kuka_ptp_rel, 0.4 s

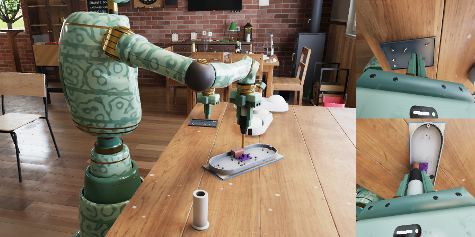R joints 73 53 -73 94 109 -107 43, 500 -317 147, 0 -1 -100, 49 -87 1, 30. L joints 72 19 -88 72 98 -92 121, 516 99 39, -3 -3 -100, 64 -77 0, 2. Torso joints 331. Base. Camera -52 -1305 542, 26 91 -32, 96 -29 -2

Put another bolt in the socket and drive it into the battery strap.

R: PTP_REL {A1 -0.04, A2 0.03, A3 0.00, A4 0.06, A5 -0.04, A6 0.04, A7 0.02}
R: GRIP(0.0)
L: GRIP(0.3)
